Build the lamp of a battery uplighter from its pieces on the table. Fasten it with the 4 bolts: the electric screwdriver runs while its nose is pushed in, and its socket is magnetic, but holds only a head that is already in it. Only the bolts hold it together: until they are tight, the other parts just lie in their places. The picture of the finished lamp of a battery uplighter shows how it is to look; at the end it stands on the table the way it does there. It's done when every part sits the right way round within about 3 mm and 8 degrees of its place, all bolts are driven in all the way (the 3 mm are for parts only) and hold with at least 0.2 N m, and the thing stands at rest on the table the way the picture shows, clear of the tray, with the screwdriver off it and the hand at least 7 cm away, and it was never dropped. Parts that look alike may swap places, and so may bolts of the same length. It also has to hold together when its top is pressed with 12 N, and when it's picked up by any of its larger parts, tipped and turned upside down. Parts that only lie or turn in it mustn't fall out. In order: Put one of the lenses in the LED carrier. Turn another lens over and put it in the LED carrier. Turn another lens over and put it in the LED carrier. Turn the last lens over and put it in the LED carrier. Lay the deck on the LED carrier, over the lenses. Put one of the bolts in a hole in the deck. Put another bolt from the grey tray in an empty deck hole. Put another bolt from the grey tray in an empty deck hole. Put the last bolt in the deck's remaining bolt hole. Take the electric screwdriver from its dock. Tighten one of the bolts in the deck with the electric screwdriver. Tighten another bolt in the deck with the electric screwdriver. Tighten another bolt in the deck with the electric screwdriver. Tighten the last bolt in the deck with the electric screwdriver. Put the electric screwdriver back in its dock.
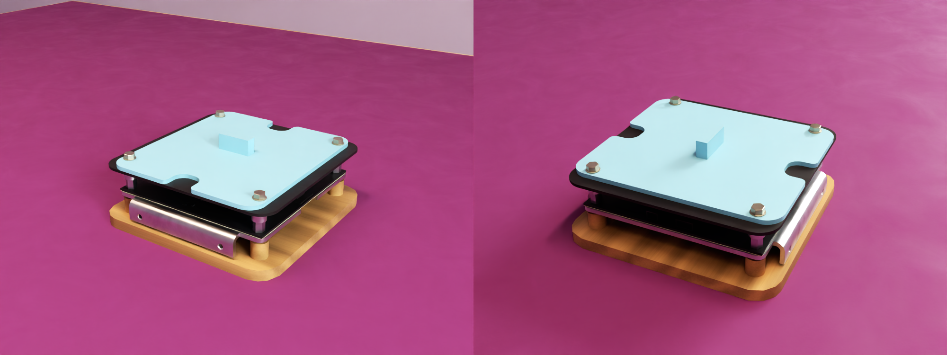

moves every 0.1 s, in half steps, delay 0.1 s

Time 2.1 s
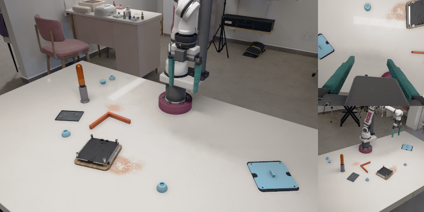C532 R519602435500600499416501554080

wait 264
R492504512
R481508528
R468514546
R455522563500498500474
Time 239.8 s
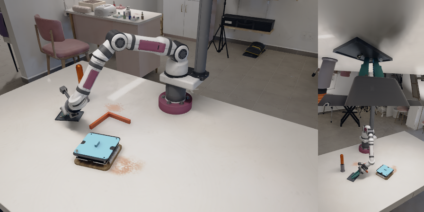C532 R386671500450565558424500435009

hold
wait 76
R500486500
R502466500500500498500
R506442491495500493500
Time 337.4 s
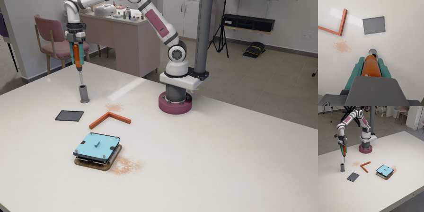C532 R404618525496599487405500530031

R536490398
R536494398
R535494400
R533494401
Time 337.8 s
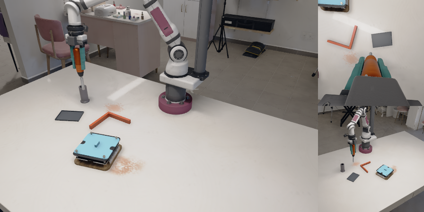C532 R411615503496599487405500530031

R532496399
R532500399
R532502399
R532502399
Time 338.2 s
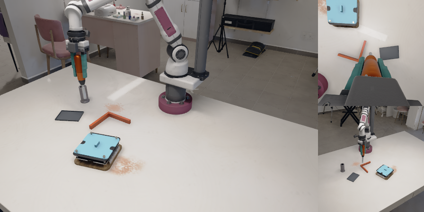C532 R419615482496599487405500530031

R532504397
R530512399498500500500
R532520405
R526532420
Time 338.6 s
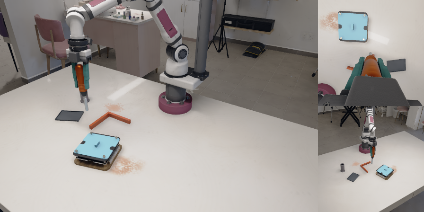C532 R426616460496599487405500530031

R518540442
R512542465
R505538485
R501522496
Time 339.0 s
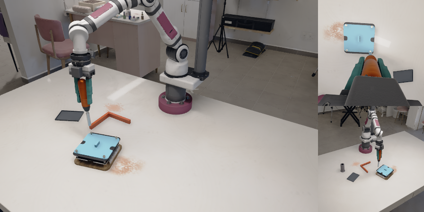C532 R430624447496599486405500530031

R500508500
hold
hold
hold
hold
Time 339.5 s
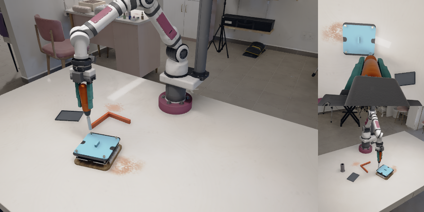C532 R430627446496599486405500530031

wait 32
R498506502
R499514506
R499518506
R498518502
R500514502
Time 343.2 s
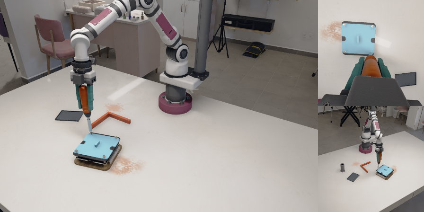C532 R430631447496599486405501530031

R500510502
R500508500
R500510500
hold
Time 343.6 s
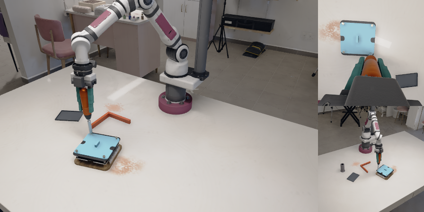C532 R430633447496599486405501530031

hold
R500504500
R498502500
R500502502
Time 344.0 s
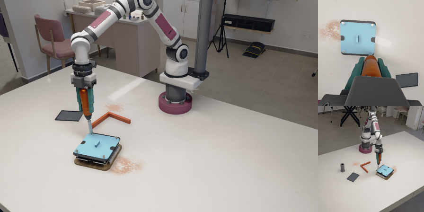C532 R430633447496599486405501530031

hold
hold
hold
hold
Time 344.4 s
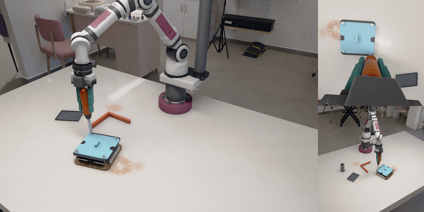C532 R430632448496599486405501530031

hold
hold
hold
hold
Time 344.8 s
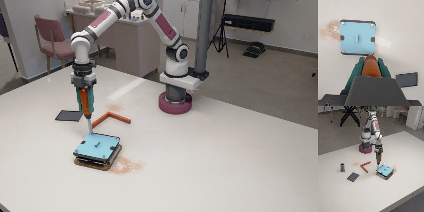C532 R430632448496599486405501530031

hold
hold
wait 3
R500506498
R500508498
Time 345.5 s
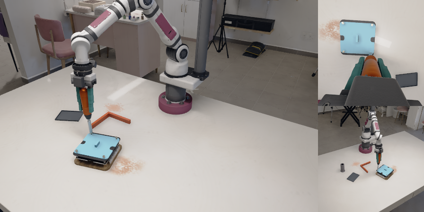C532 R430633448496599486405501530031

R500508498
R500508498
R500508498
R500508500
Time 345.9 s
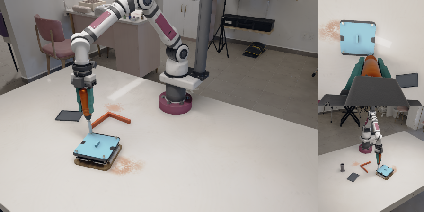C532 R430633447496599486405501530031

hold
hold
R500500498
R498498498
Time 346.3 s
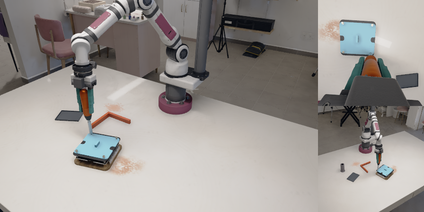C532 R430633447496599486405501530031

R498498498
hold
hold
hold
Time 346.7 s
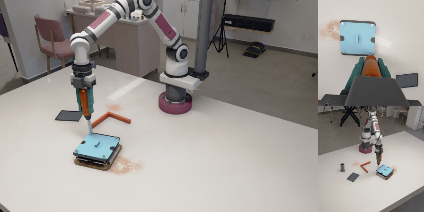C532 R430633447497599486405501530031

hold
hold
hold
hold
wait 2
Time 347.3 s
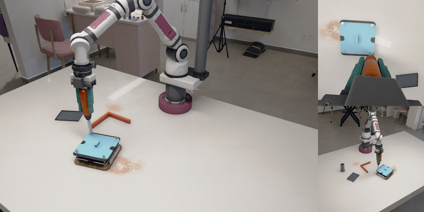C532 R430633447497599486405501530031

hold
hold
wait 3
R500498500
R500498502
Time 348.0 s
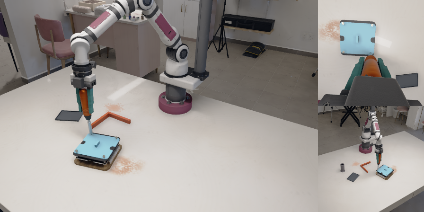C532 R430633447497599486405501530031

R500500502
R500502502
R500504500
R500508500
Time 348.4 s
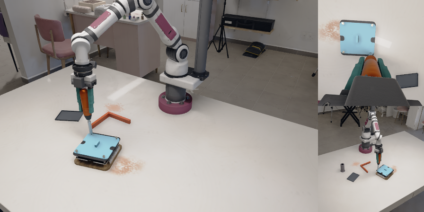C532 R430633447496599485405501530031

R500510500
R500508500
hold
hold
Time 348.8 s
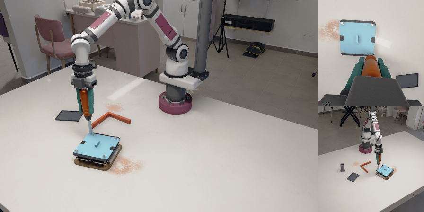C532 R430634447496599486405501530031

hold
hold
hold
hold
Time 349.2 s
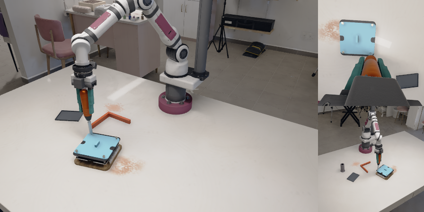C532 R430634447496599486405501530031

hold
hold
hold
hold
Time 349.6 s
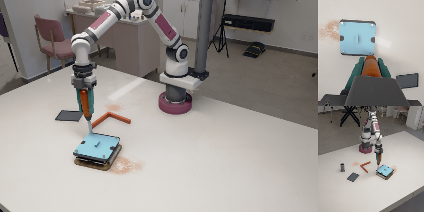C532 R430634447496599486405501530031

hold
hold
hold
hold
hold
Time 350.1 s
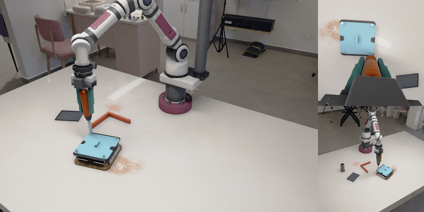C532 R430634447496599486405501530031

hold
hold
hold
hold
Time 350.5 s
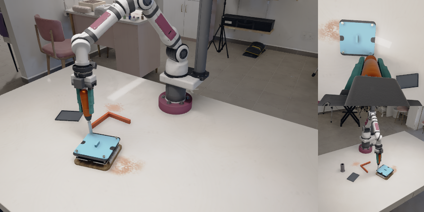C532 R430634447496599486405501530031

hold
R500508500
R500512500
R500512500
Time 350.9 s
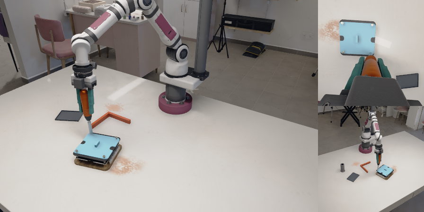C532 R430634447496599486405501530031

R500512502
hold
R500512502
R500514500
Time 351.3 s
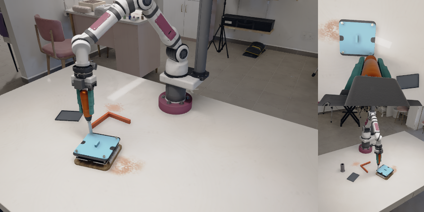C532 R430635448496599485405501530031

hold
R500514500
R500516502
hold
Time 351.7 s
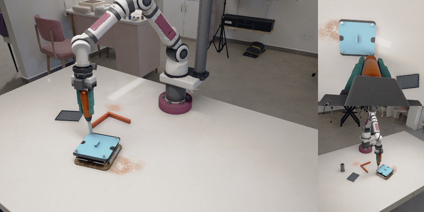C532 R430635447496599486405501530031

hold
hold
hold
hold
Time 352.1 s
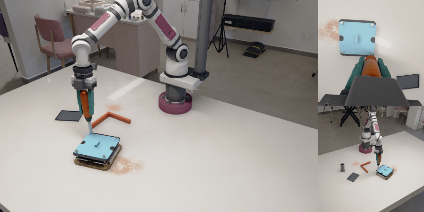C532 R430635448496599485405501530031

hold
hold
hold
hold
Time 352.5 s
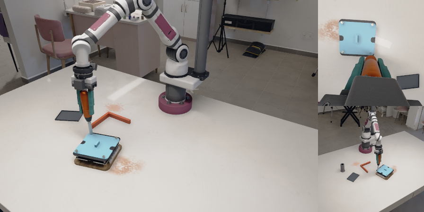C532 R430635448496599485405501530031

hold
hold
hold
hold
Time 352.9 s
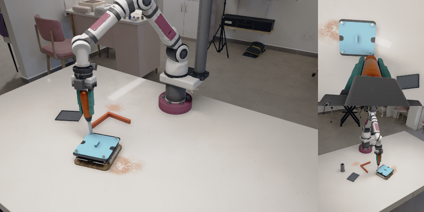C532 R430635448496599485405501530031

hold
hold
hold
R500510500
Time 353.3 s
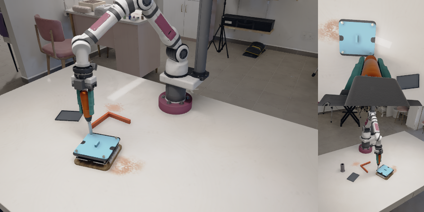C532 R430635448496599485405501530031

R502504500
R504500497505502503500
R507500495507502507500
R512502490510500510500
